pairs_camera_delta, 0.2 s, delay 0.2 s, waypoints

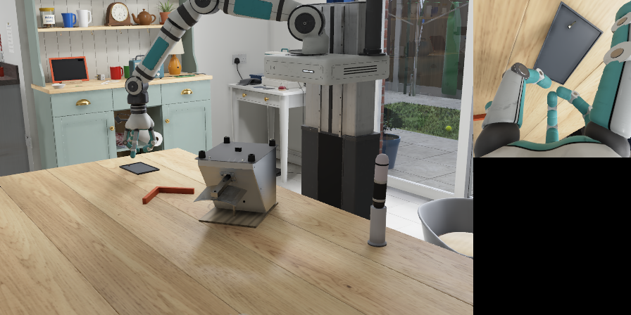R -359 -23 2135, 3 97 24, 98 -8 19, 15, tips 0 -15 133, 112 -36 130, 9 12 132, -9 13 133, -112 -36 130. Base. Camera 571, -2 -97 -24

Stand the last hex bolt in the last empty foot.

position x=-54 y=+25 z=+56 rotation rx=+0.5 ry=+4.4 rz=+1.5 grip=-1 thumb thumb_x=+0 thumb_y=+1 thumb_z=+0 index index_x=+0 index_y=+0 index_z=+0 middle middle_x=+0 middle_y=+0 middle_z=+0 ring ring_x=+0 ring_y=+0 ring_z=+0 little little_x=-1 little_y=+0 little_z=-1 | base forward=-1 left=+0 turn_left=+0.0
